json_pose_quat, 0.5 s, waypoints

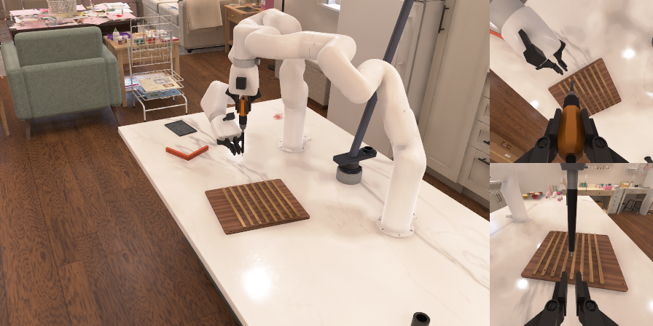R 411 -200 892, 0 93 -36, 100 0 0, 11. L 412 -139 1090, 0 0 -100, -78 63 0, 27. Camera 1141 1253 1740, -41 -77 -49, -89 46 2
{"right": {"position": [0.411, -0.200, 0.892], "rotation": [0.397, -0.583, -0.584, -0.401], "gripper": 0.011}, "left": {"position": [0.412, -0.139, 1.090], "rotation": [0.001, -0.432, 0.902, 0.002], "gripper": 0.027}}

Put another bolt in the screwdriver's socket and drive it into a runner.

{"right": {"position": [0.410, -0.255, 0.891], "rotation": [0.399, -0.583, -0.584, -0.400]}, "left": {"position": [0.417, -0.095, 1.088], "rotation": [0.001, -0.431, 0.902, 0.003], "gripper": 0.001}}
